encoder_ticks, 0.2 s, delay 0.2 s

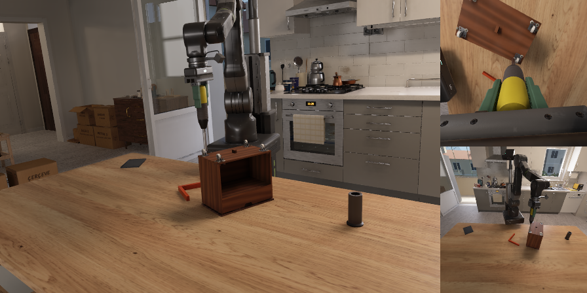R joints -16 19 88 0 74 107, 484 54 362, 0 1 -100, 100 -2 0, 38. Torso joints 495. Base. Camera 1569 683 503, -86 -45 -23, -45 89 -7
1869,2265,3046,2051,2888,3262,38,495,0,0,2048

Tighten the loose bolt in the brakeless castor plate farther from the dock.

1872,2269,3045,2051,2885,3259,1,495,0,0,2048
